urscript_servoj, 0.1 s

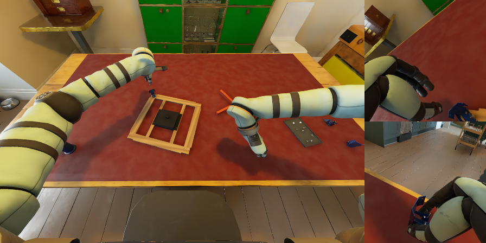R joints 89 64 -99 117 -120 126 33, 333 -304 75, 4 -52 -86, -100 -6 -1, 9, tips 14 23 104, 13 51 105, 5 38 53. L joints 80 37 -59 69 63 -93 104, 702 174 113, 7 2 -100, -89 -44 -7, 19, tips 13 -23 105, 18 -55 105, 3 -55 105. Torso joints 191. Base. Head 0 46. Camera 173 0 536, 54 0 -84, 0 -100 0
servoj([1.5545, 1.1186, -1.7327, 2.0430, -2.0871, 2.2029, 0.5711]) # right
rq_move(226) # right
set_thumb([0.014, 0.023, 0.104]) # right
set_index([0.013, 0.051, 0.105]) # right
set_middle([0.005, 0.038, 0.053]) # right
servoj([1.3919, 0.6488, -1.0362, 1.2037, 1.1043, -1.6310, 1.8124]) # left
rq_move(194) # left
set_thumb([0.013, -0.023, 0.105]) # left
set_index([0.018, -0.055, 0.105]) # left
set_middle([0.003, -0.055, 0.105]) # left
set_torso([0.191])
set_base([0.000, 0.000, 0.0000])
set_head([-0.0019, 0.8022])

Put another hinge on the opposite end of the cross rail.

servoj([1.4798, 1.0038, -1.5906, 1.9172, -1.9598, 2.2014, 0.7610]) # right
rq_move(255) # right
set_thumb([0.015, 0.035, 0.100]) # right
set_index([0.015, 0.039, 0.101]) # right
servoj([1.3917, 0.6486, -1.0361, 1.2030, 1.1042, -1.6302, 1.8122]) # left
rq_move(193) # left
set_thumb([0.013, -0.024, 0.105]) # left
set_middle([0.004, -0.056, 0.105]) # left
set_base([0.000, 0.000, 0.0007])
set_head([-0.0044, 0.8019])
